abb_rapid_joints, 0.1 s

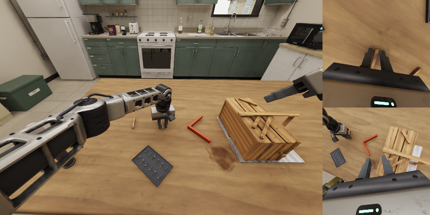R joints 75 86 -52 117 -82 76 2, 431 -333 290, 50 28 -82, 50 -87 0, 31. L joints 76 -3 -92 41 -98 79 -123, 554 4 16, 0 0 -100, -22 98 0, 24. Torso joints 359. Base. Camera 126 2 484, 78 2 -62, 2 -100 0
T_ROB_R: MoveAbsJ [75.1,86.0,-52.2,116.5,-81.7,75.8,1.9], vmax, fine, tool0;
T_ROB_R: g_MoveTo 31.2;
T_ROB_L: MoveAbsJ [76.3,-2.9,-91.5,40.6,-98.4,79.0,-122.9], vmax, fine, tool0;
T_ROB_L: g_MoveTo 23.8;
Set_torso [359.4];
Set_base [0.0,0.0,0.0];

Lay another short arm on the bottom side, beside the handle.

T_ROB_L: MoveAbsJ [76.1,-3.0,-91.6,40.3,-98.4,78.7,-123.1], vmax, fine, tool0;
Set_base [-0.1,0.0,0.0];
